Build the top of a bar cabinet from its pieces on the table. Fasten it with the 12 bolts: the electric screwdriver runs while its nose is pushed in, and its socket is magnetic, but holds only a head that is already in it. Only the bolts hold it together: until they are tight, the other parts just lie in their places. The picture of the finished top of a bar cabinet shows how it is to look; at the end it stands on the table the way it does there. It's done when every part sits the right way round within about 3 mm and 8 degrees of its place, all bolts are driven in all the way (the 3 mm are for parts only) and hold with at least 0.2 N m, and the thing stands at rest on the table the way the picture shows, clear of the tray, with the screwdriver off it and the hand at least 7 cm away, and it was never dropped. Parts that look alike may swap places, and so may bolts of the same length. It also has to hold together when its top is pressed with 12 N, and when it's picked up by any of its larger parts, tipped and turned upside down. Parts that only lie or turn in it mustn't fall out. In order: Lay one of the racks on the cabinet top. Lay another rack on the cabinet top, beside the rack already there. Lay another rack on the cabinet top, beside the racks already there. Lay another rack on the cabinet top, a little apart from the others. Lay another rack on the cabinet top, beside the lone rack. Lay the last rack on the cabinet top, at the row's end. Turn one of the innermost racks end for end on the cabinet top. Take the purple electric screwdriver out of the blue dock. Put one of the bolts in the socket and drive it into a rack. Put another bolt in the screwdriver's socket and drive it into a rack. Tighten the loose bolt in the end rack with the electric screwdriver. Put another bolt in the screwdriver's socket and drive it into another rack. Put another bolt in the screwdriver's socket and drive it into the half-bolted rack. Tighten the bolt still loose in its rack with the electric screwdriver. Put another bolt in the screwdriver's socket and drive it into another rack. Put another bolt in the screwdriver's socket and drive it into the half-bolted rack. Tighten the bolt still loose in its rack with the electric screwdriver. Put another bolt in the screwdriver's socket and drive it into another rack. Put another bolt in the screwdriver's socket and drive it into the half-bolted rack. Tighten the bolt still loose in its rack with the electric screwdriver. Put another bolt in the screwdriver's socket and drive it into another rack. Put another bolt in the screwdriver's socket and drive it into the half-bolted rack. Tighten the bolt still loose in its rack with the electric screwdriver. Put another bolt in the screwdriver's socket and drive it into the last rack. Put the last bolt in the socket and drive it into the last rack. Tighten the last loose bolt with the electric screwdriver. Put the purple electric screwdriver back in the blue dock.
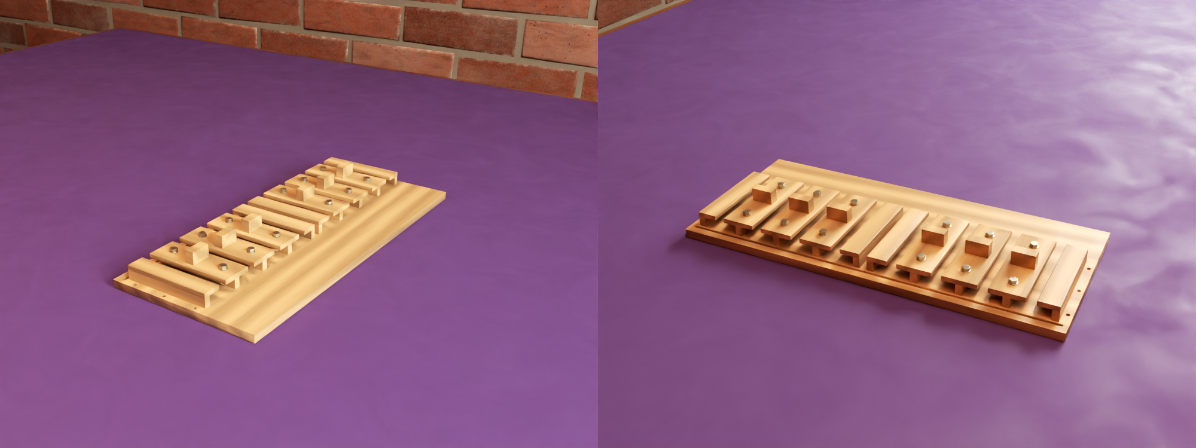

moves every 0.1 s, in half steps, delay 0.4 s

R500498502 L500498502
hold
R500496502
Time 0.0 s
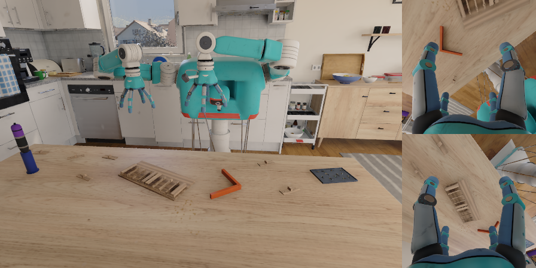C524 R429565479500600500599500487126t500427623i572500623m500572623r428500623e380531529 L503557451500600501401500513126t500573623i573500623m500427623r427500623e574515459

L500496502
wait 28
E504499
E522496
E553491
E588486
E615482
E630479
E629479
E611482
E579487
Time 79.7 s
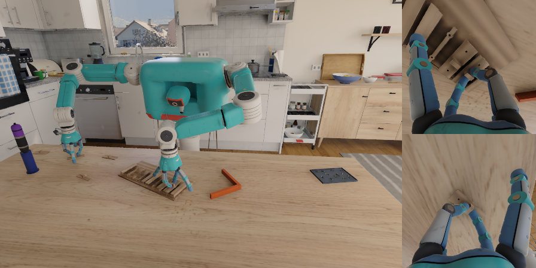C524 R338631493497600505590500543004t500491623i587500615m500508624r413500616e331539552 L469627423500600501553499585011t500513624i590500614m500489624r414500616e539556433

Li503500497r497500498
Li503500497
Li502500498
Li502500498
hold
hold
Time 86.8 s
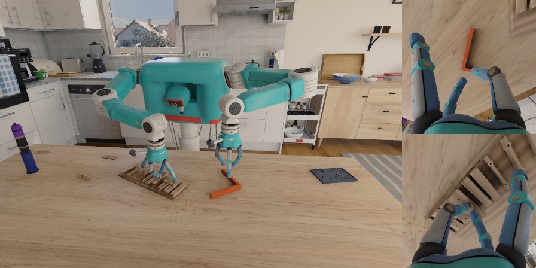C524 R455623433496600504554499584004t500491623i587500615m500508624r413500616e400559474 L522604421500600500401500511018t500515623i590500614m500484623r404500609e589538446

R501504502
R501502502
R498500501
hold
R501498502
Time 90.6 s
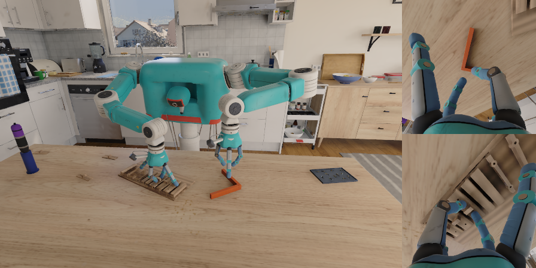C524 R455627433496600504554499584018t500484623i596500609m500515623r410500614e400561475 L522604421500600500401500511018t500515623i590500614m500484623r404500609e589538446

Rr497500497
Rr498500498
hold
hold
Rr498500498
Rr498500498
Rr498500498
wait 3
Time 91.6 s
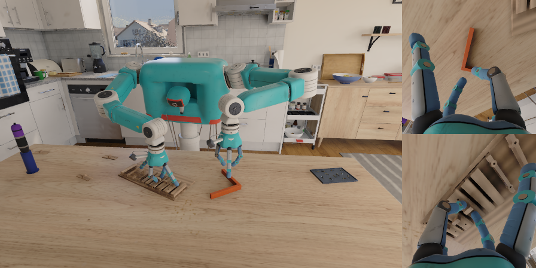C524 R455627433496600504554499584017t500485623i596500609m500515623r409500613e400561475 L522604421500600500401500511018t500515623i590500614m500484623r404500609e589538446

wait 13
R501494502
R501488502
R500478500
R500468500
R495462504501502502500
R489460511500506500500
R478464521498512501500t500498500m500502500
R461468534498518501500
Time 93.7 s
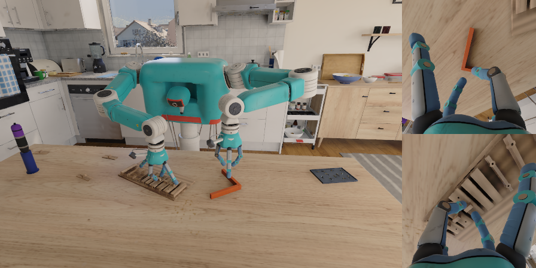C524 R455624433496600504554499584017t500485623i596500609m500515623r410500614e400560475 L522604421500600500401500511018t500515623i590500614m500484623r404500609e589538446

R445474546497526499500t500498500
R430478558497534499500e406492529
R420482566497540499500m500501500
R418486567497542499500
R416488568497542499500
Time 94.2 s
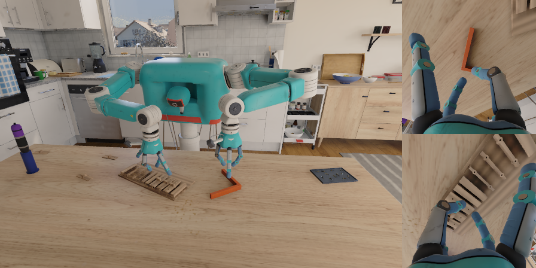C524 R448616438496600503563500578020t500483623i596500609m500517623r410500614e392557475 L522604421500600500401500511018t500515623i590500614m500484623r404500609e589538446

R416490568497542499500
R418494567498540501500
R418498567498540501500
R419502569497542499500
R419506569497542499500
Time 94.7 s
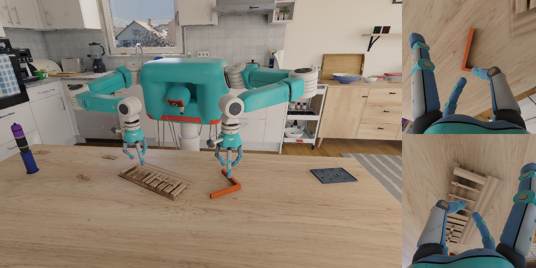C524 R427612455499600500587501549022t500483623i596500609m500518623r410500614e366556487 L522604421500600500401500511018t500515623i590500614m500484623r404500609e589538446

R418510567497542499500
R418514567497540499500
R418516567496540500500
R420514566496540500500
R431516556497534499500
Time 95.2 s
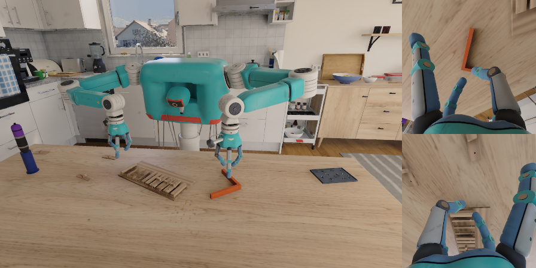C524 R404614473499600498599501512022t500483623i596500609m500518623r410500614e345555509 L522604421500600500401500511018t500515623i590500614m500484623r404500609e589538446

R458522535499522498500
R481520518500510500500
R493510505
hold
hold
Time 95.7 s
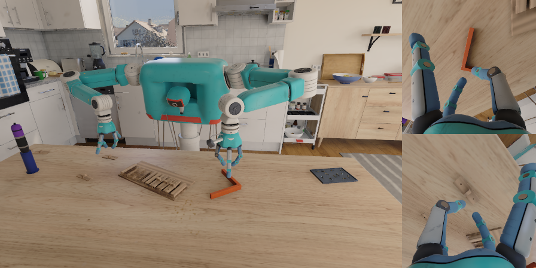C524 R384619489499600495598500478022t500483623i596500609m500518623r410500614e333548537 L522604421500600500401500511018t500515623i590500614m500484623r404500609e589538446

R501496502
hold
hold
hold
hold
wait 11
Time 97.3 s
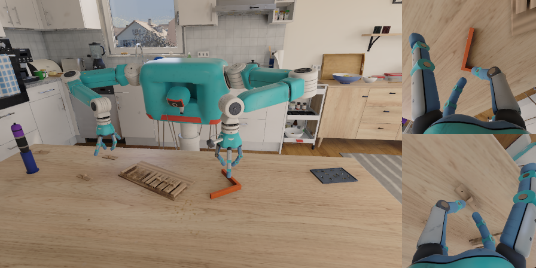C524 R383621490499600495597500476022t500483623i596500609m500518623r410500614e332548540 L522604421500600500401500511018t500515623i590500614m500484623r404500609e589538446

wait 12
R500502500500504500500
R500512500500508500500
R499522498500508500500
R500528496498510501500
R501528497500508500500
R500524500500504500500
R500516500
R501510502
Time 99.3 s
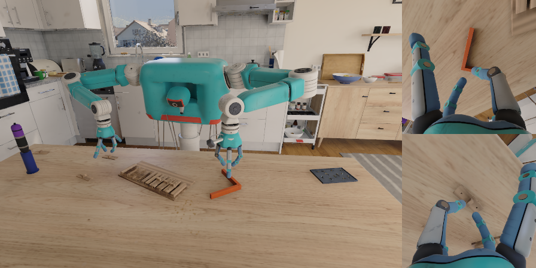C524 R383625490499600495596500471022t500483623i596500609m500518623r410500614e333550540 L522604421500600500401500511018t500515623i590500614m500484623r404500609e589538446

hold
hold
hold
hold
hold
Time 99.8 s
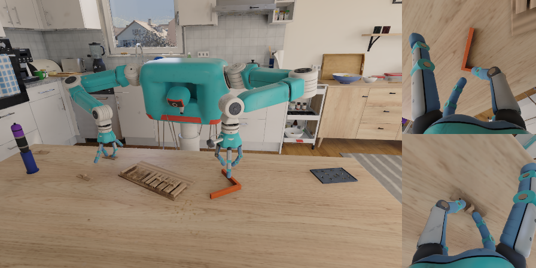C524 R383631490499600495595500468022t500483623i596500609m500518623r410500614e333555539 L522604421500600500401500511018t500515623i590500614m500484623r404500609e589538446

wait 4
Rt500504500m500495500r494500495
Rt500505500m500494500
Rt500505500r494500495
Rt500505500m500494500
Rt500505500m500494500
Rt500505500m500494500
Rt500505500m500493499
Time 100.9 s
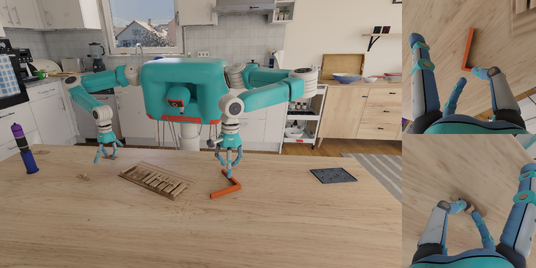C524 R383631490498600495595500468017t500485623i596500609m500515624r407500612e333555539 L522604421500600500401500511018t500515623i590500614m500484623r404500609e589538446

Rt500502498m500495497
Rt500504497i499500501m500493496r502500502
Ri498500502r503500503
Ri497500503m500495497r504500504
Ri496500503
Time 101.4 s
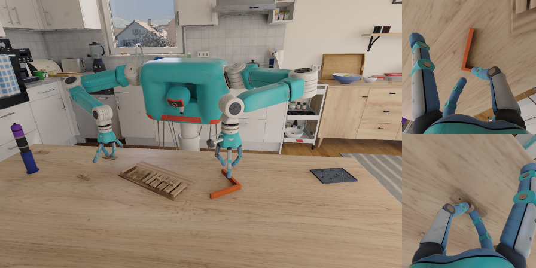C524 R383631490498600495595500468005t500491624i596500609m500509625r404500609e333555539 L522604421500600500401500511018t500515623i590500614m500484623r404500609e589538446

Ri495500504r503500502
Ri495500504
hold
R500494500i496500503
R501488502r497500498
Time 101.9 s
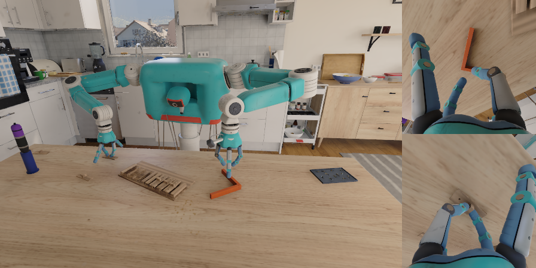C524 R383631490498600495595500468004t500491623i593500611m500508624r408500612e333555539 L522604421500600500401500511018t500515623i590500614m500484623r404500609e589538446

R501478502
R501468502
R505460496500496500500
R515456488500488500500
R529458476500478500500
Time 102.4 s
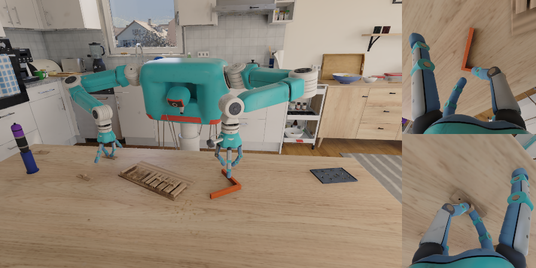C524 R383630490498600495595500468004t500491623i588500615m500509624r413500616e333554539 L522604421500600500401500511018t500515623i590500614m500484623r404500609e589538446

R547462459500466500500e515502437
R563464446500458500500
R574466440502450499500
R577472439502448499500
R579478436500446500500
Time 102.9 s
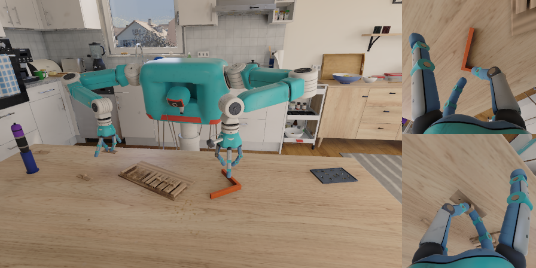C524 R386621487499600495597500476004t500491623i587500616m500509624r409500613e333551536 L522604421500600500401500511018t500515623i590500614m500484623r404500609e589538446

R578484434498446501500
R580490434498446501500
R579498436500446500500
R579504436499446498500
R577510437499446498500
